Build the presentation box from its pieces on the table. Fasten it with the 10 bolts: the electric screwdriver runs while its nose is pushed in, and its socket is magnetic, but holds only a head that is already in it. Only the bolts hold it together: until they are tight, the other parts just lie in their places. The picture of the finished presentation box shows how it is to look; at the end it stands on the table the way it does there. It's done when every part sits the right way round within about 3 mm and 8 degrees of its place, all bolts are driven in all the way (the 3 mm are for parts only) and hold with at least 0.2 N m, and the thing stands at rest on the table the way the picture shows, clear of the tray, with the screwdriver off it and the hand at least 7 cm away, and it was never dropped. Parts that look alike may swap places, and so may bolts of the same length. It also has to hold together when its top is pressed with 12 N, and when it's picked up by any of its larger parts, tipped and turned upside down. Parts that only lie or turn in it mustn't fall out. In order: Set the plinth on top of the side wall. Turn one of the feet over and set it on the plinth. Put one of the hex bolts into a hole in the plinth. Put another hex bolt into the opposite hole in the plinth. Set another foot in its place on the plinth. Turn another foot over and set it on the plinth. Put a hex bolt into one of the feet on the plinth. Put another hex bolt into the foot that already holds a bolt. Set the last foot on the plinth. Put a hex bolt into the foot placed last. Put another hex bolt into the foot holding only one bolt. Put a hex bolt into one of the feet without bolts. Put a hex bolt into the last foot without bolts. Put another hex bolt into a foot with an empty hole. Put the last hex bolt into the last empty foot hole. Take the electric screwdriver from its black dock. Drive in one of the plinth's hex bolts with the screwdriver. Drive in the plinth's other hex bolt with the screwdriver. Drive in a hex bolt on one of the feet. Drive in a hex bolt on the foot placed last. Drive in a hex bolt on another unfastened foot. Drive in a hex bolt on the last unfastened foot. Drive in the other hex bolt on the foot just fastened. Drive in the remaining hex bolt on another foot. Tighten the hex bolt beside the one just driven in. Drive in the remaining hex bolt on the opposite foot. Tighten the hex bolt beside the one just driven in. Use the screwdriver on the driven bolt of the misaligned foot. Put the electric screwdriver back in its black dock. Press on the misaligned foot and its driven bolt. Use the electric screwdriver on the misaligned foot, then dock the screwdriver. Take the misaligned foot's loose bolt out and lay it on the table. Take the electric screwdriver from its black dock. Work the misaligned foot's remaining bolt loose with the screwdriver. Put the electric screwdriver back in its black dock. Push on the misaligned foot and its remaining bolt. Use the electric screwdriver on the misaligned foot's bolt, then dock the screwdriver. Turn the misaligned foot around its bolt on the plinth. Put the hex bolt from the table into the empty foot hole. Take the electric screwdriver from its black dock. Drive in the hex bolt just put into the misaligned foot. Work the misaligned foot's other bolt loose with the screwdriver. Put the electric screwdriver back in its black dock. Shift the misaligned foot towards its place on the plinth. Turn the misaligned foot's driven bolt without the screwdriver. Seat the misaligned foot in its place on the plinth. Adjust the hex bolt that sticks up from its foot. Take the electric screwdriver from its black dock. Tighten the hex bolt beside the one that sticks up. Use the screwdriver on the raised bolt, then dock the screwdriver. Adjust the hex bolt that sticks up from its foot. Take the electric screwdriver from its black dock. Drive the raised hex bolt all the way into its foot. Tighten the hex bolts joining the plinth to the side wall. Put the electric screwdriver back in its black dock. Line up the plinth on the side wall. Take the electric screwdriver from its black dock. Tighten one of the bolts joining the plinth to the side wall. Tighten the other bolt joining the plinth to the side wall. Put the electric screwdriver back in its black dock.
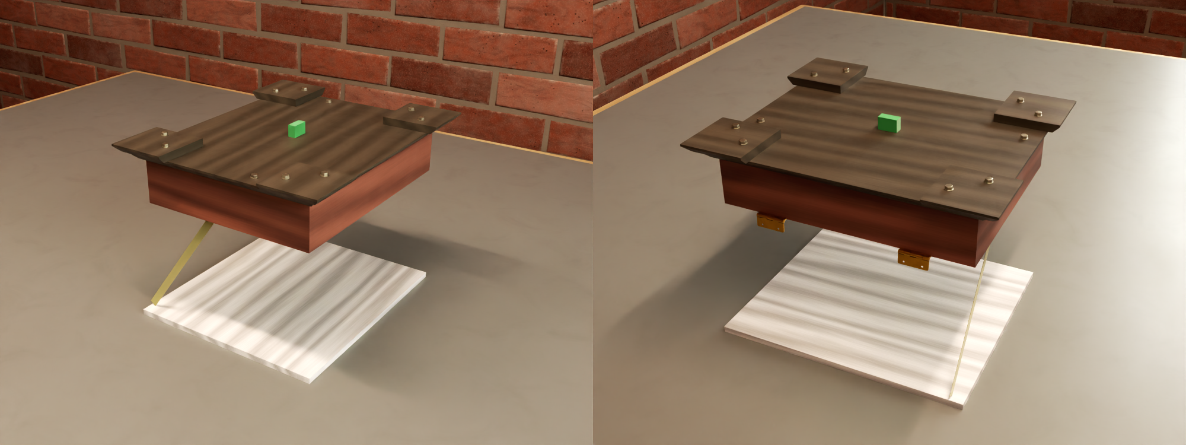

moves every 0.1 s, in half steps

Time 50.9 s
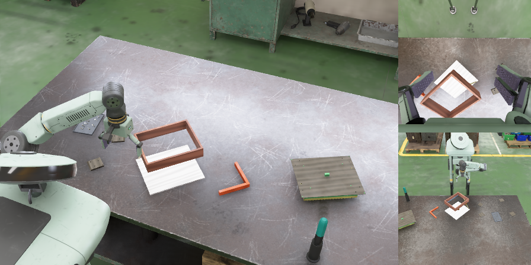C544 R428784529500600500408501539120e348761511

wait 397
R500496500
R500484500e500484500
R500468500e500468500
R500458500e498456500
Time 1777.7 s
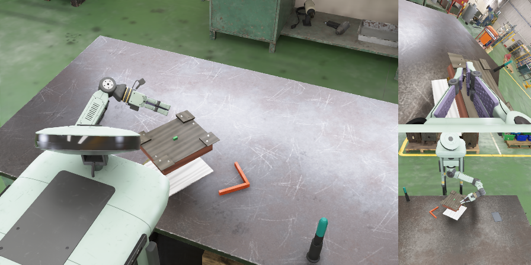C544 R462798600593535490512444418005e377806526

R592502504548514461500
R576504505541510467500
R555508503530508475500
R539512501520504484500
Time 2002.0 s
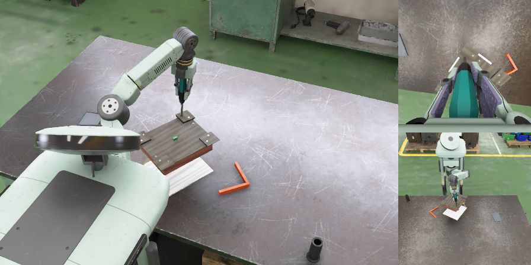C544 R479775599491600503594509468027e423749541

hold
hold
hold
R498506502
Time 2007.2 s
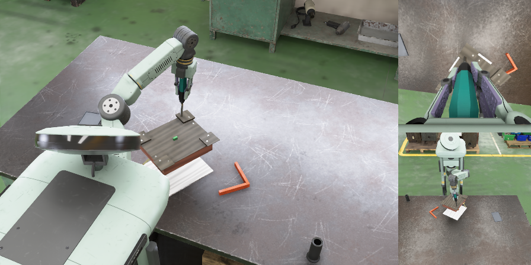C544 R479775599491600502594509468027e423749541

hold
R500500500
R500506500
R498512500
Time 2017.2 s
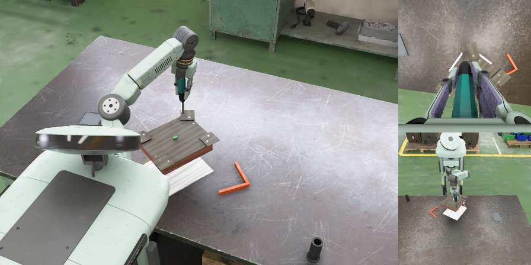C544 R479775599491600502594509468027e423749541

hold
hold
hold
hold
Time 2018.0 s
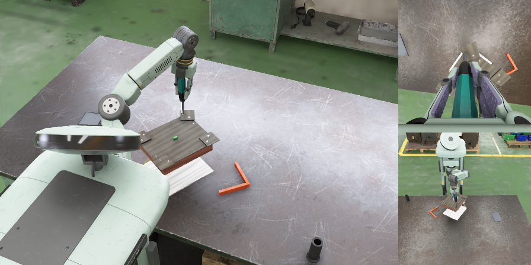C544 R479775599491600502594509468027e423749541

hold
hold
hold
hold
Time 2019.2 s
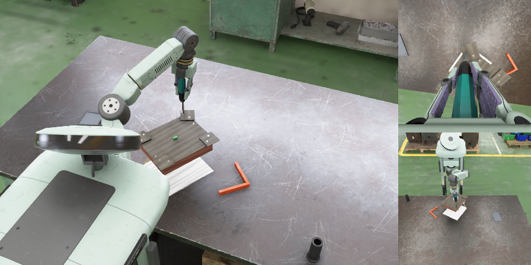C544 R479775599491600502594509468027e423749541

hold
hold
hold
hold
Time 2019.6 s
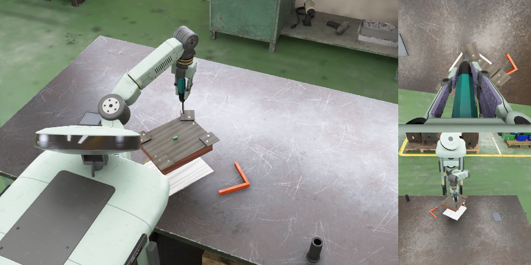C544 R479775599491600502594509468027e423749541

hold
hold
hold
hold
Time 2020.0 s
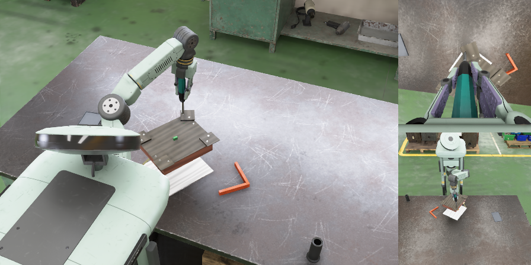C544 R479775599491600502594509468027e423749541

hold
hold
hold
hold
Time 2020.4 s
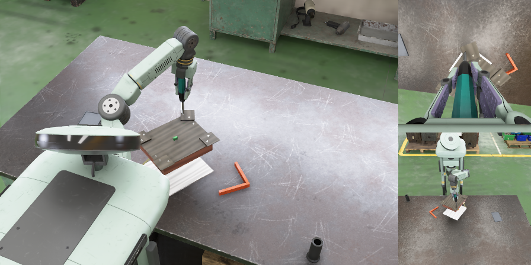C544 R479775599491600502594509468027e423749540

hold
hold
hold
hold
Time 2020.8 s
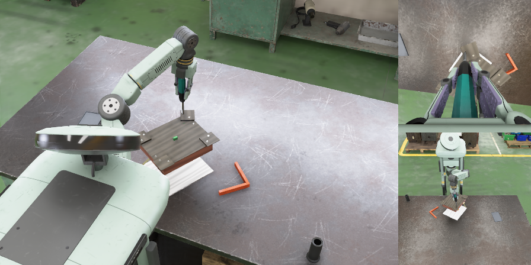C544 R479775599491600502594509468027e423749541

hold
hold
hold
hold
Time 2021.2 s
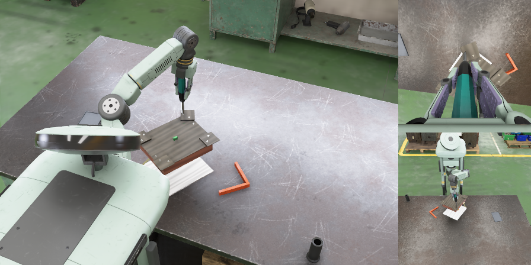C544 R479775599491600502594509468027e423749541

hold
hold
hold
hold
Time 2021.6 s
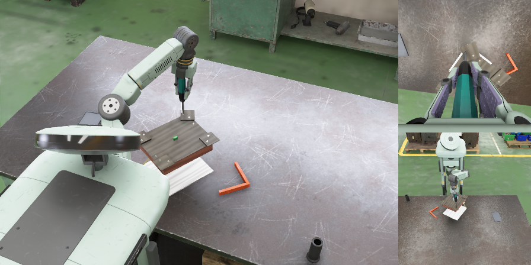C544 R479775599491600502594509468027e423749541

hold
hold
hold
hold
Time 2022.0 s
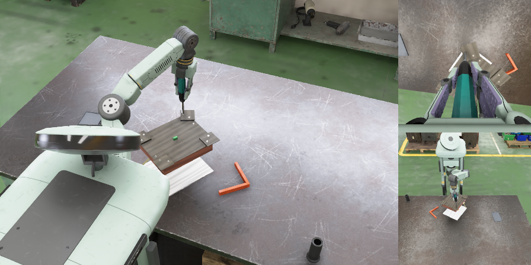C544 R479775599491600502594509468027e423749541

hold
hold
hold
hold
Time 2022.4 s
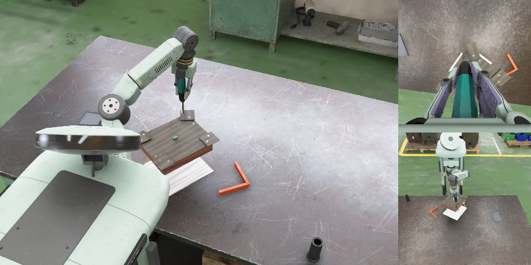C544 R479775599491600502594509468027e423749540

hold
hold
hold
hold
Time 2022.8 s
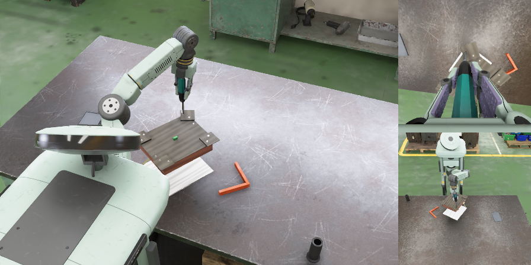C544 R479775599491600502594509468027e423749541

hold
hold
hold
hold
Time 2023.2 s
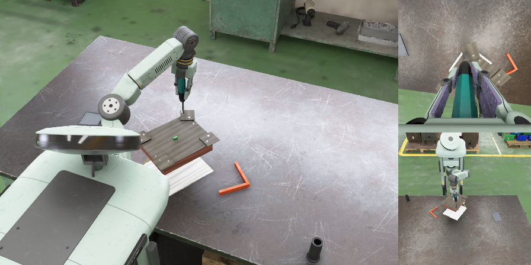C544 R479775599491600502594509468027e423749541

hold
hold
hold
hold
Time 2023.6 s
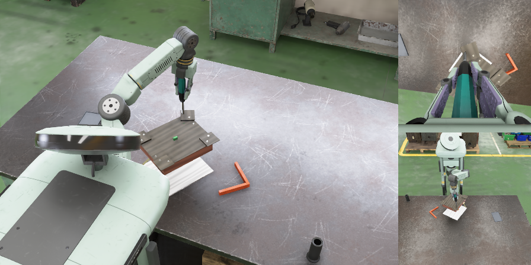C544 R479775599491600502594509468027e423749541

hold
hold
hold
hold
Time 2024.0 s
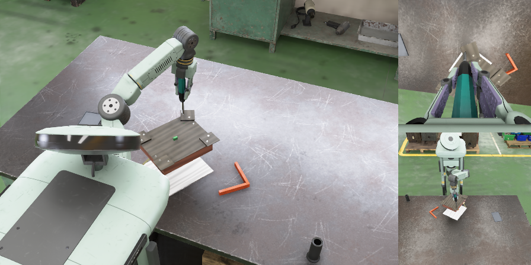C544 R479775599491600502594509468027e423749541

hold
hold
hold
hold
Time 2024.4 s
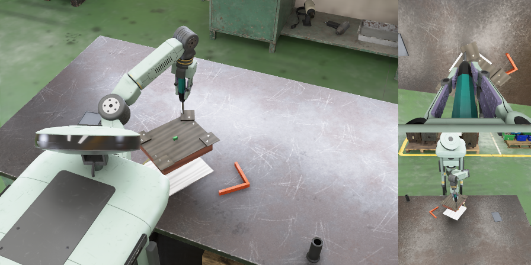C544 R479775599491600502594509468027e423749541

hold
hold
hold
hold
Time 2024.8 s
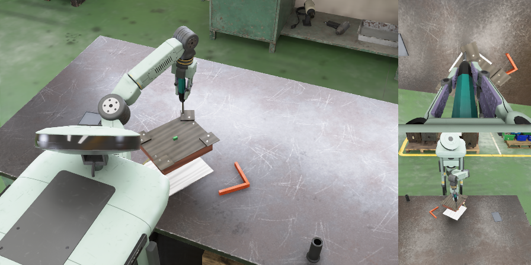C544 R479775599491600502594509468027e423749541

hold
hold
hold
hold
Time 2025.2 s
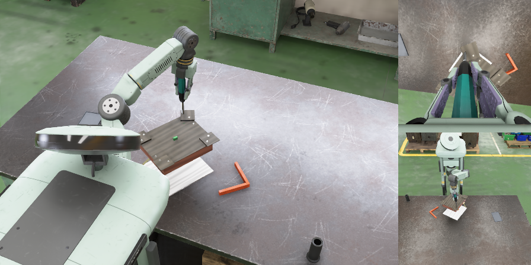C544 R479775599491600502594509468027e423749541

hold
hold
hold
hold
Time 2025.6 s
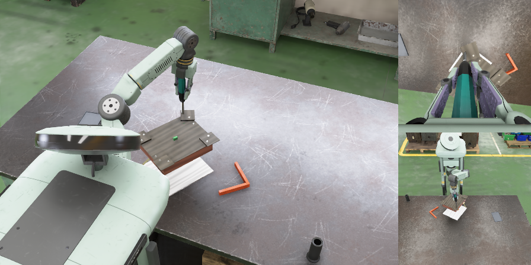C544 R479775599491600502594509468027e423749541

hold
hold
hold
hold
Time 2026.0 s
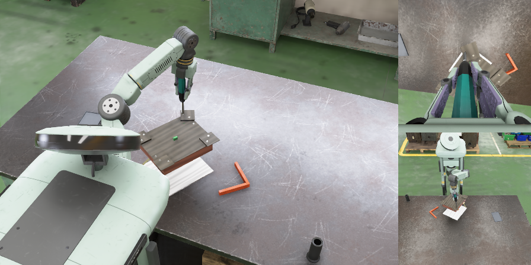C544 R479775599491600502594509468027e423749541

hold
hold
hold
hold
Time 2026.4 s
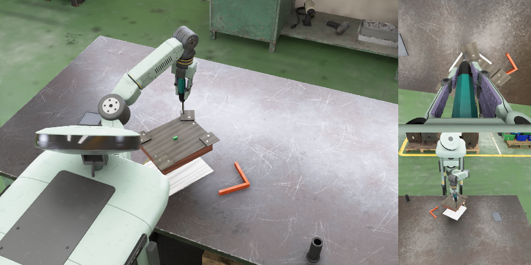C544 R479775599491600502594509468027e423749541

hold
hold
hold
hold
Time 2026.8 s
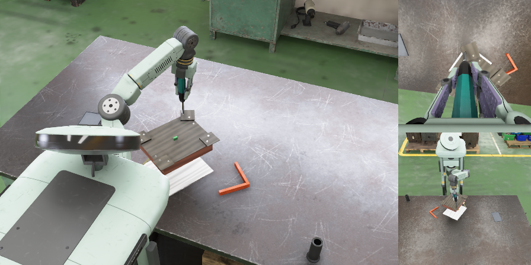C544 R479775599491600502594509468027e423749540

hold
hold
hold
hold
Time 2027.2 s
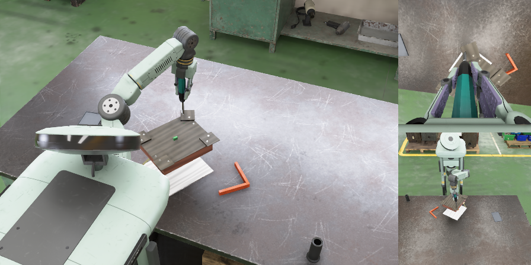C544 R479775599491600502594509468027e423749540

hold
hold
hold
hold
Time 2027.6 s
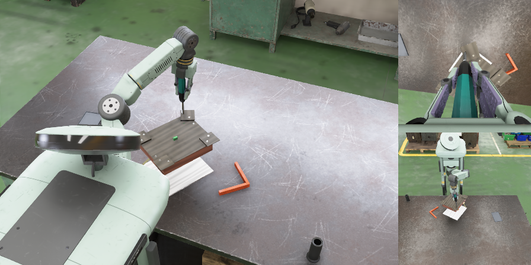C544 R479775599491600502594509468027e423749541

hold
hold
hold
R500496500
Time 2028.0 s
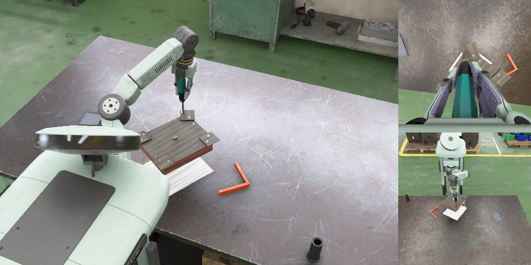C544 R479775599491600502594509468027e423749541

R500492498
R500490498
R500488498
R500490498
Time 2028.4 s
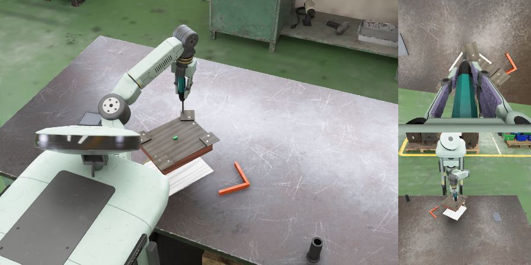C544 R478773599491600502594509468027e424748540

R500492498
hold
hold
hold
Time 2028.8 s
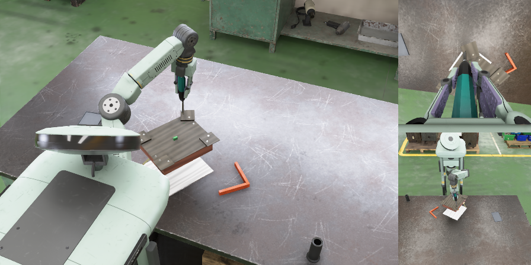C544 R478773599491600502594509468027e424748540

hold
hold
hold
hold
hold
